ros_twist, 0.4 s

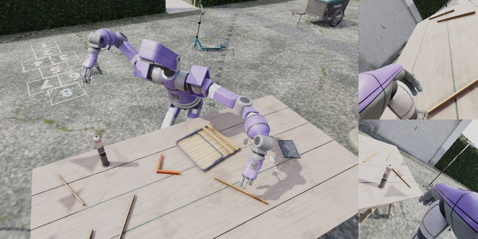R 369 -383 381, 0 0 -100, 100 0 0, 96, tips 15 -12 123, 21 106 124, 4 106 125, -13 107 122. L 513 620 94, 0 -1 -100, -99 12 0, 38, tips 15 -21 124, 24 -73 125, 7 -73 125, -10 -40 66. Base. Camera 1251 611 1063, -69 -33 -64, -42 91 -1

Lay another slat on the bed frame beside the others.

right_twist: {linear: {x: 0.000, y: 0.000, z: 0.000}, angular: {x: 0.00, y: 0.00, z: 0.00}}
right_gripper: {position: 0.096}
right_thumb: {thumb_x: 0.000, thumb_y: 0.000, thumb_z: 0.000}
right_index: {index_x: 0.000, index_y: 0.000, index_z: 0.000}
right_middle: {middle_x: 0.000, middle_y: 0.000, middle_z: 0.000}
right_ring: {ring_x: 0.000, ring_y: 0.000, ring_z: 0.000}
left_twist: {linear: {x: 0.007, y: -0.021, z: -0.108}, angular: {x: 0.00, y: 0.00, z: 0.02}}
left_gripper: {position: 0.014}
left_thumb: {thumb_x: 0.003, thumb_y: -0.039, thumb_z: -0.006}
left_index: {index_x: -0.002, index_y: 0.017, index_z: -0.002}
left_middle: {middle_x: -0.001, middle_y: 0.018, middle_z: -0.004}
left_ring: {ring_x: 0.000, ring_y: 0.000, ring_z: -0.008}
cmd_vel: {linear: {x: 0.000, y: 0.000}, angular: {z: 0.000}}
